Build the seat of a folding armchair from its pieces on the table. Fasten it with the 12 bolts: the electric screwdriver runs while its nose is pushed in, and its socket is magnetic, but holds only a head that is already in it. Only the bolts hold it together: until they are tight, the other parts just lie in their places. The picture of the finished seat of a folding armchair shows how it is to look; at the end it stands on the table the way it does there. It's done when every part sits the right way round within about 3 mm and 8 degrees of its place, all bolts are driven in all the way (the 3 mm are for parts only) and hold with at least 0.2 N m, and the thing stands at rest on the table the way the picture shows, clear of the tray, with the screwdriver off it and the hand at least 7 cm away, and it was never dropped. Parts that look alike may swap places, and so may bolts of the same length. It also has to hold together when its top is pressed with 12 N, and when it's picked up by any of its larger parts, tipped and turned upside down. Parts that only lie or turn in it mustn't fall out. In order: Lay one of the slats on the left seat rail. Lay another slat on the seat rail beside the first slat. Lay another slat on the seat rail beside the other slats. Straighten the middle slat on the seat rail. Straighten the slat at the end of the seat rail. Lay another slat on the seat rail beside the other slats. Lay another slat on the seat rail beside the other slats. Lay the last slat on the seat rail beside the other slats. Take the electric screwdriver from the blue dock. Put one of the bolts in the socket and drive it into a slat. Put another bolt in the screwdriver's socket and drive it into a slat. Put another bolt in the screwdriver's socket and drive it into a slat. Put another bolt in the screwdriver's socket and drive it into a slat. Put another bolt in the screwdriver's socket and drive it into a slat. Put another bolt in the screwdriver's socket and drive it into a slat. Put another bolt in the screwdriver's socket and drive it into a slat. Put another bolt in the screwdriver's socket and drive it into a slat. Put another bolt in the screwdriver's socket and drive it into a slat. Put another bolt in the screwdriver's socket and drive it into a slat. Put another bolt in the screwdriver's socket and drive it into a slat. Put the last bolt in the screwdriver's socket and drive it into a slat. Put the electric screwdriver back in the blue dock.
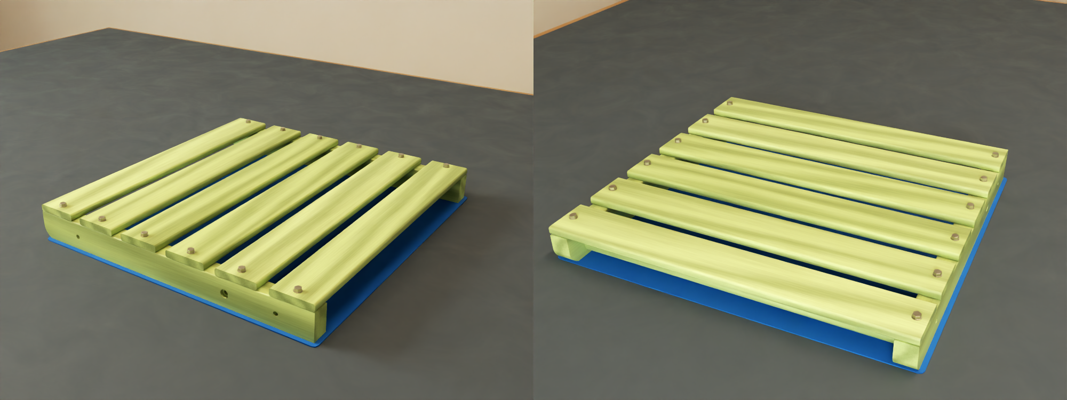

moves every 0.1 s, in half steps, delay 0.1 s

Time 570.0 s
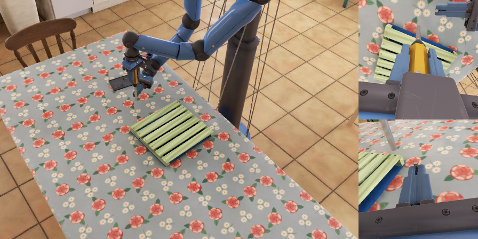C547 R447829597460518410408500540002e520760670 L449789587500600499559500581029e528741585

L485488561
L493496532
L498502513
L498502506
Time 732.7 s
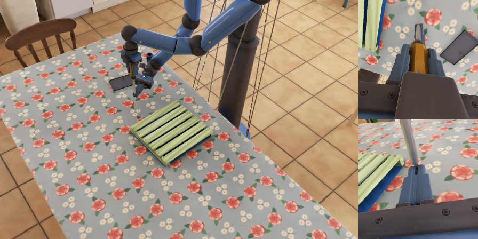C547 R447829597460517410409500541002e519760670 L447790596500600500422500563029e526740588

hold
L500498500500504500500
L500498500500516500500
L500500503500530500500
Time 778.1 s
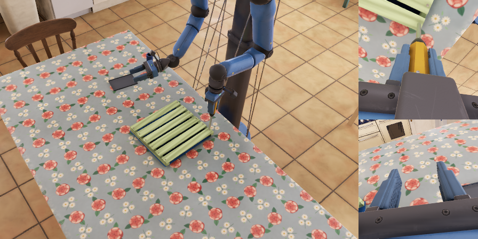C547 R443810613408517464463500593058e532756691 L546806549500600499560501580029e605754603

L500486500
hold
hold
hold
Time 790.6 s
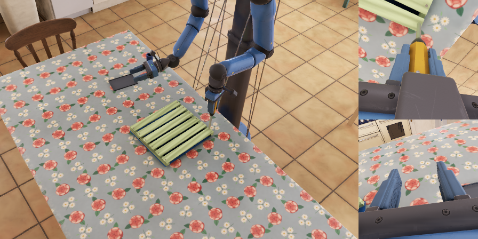C547 R443809613408517464463500593058e532756691 L546806550500600499560501580029e605754603

hold
hold
hold
hold
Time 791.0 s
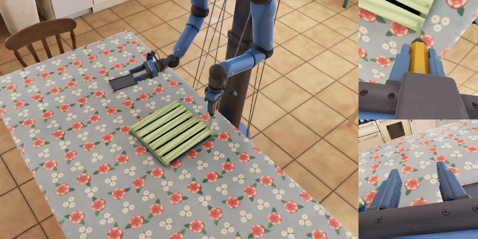C547 R443810613408517464463500593058e532756691 L546806549500600499560501580029e605754603

hold
hold
L502500501
L503488500
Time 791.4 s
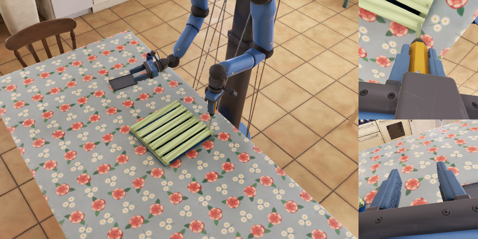C547 R443810613408517464463500593058e532756691 L546806549500600499560501580029e605754603

L501488498
L498492499
hold
hold
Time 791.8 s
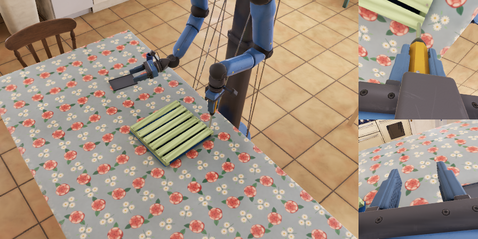C547 R443810613408517464463500593058e532756691 L546804549500600500560500580029e605754603

L502498501
hold
hold
hold
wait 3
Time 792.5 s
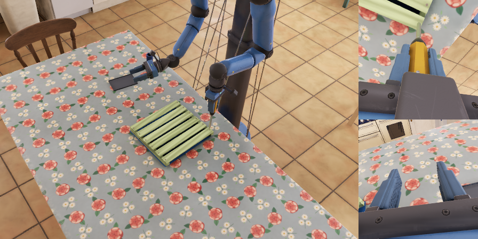C547 R443810613408517464463500593058e532756691 L546804549500600500560500580029e605754603

hold
hold
hold
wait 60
L500498500498500496500
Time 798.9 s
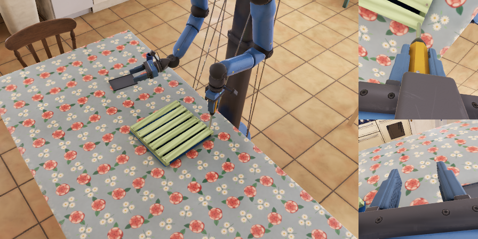C547 R443810613408517464463500593058e532756691 L546804549500600500560500580029e605754603

L500498500496500495500
hold
hold
L500496503
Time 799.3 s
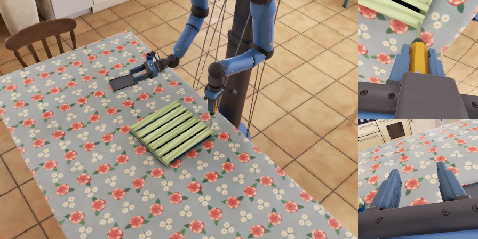C547 R443810613408517464463500593058e532756691 L546804549502600498560500580029e605755602

hold
hold
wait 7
L500500500
L503504500
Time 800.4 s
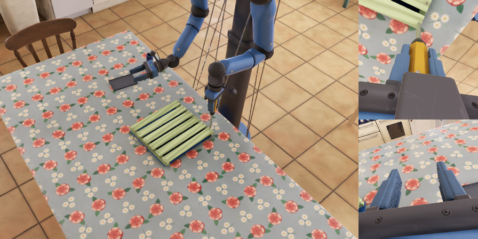C547 R443810613408517464463500593058e532756691 L546804550502600498560500580029e605754602

L503504500
L502504501
L499504502
L499504502
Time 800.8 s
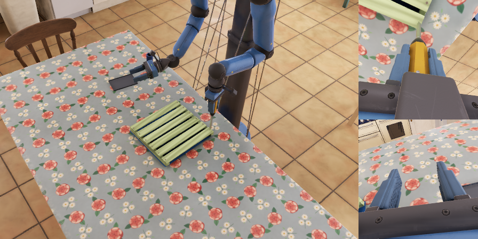C547 R443810613408517464463500593058e532756691 L547805550502600498560500580029e605754603

L500506500
L498506499500500500500
L501506498
hold
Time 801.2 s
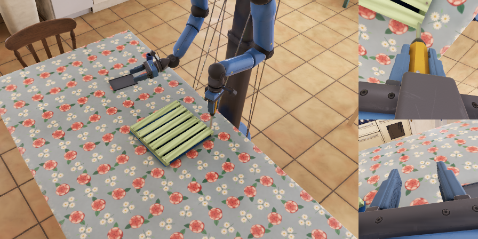C547 R443810613408517464463500593058e532756691 L546805550502600498560500580029e605754602

L502504501
L500504503
L497498500
L497498498
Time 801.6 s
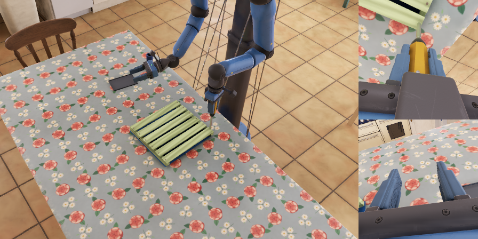C547 R443810613408517464463500593058e532756691 L546806550502600498560501580029e605754602

L501498498
L506498499
L504498501
L499498504
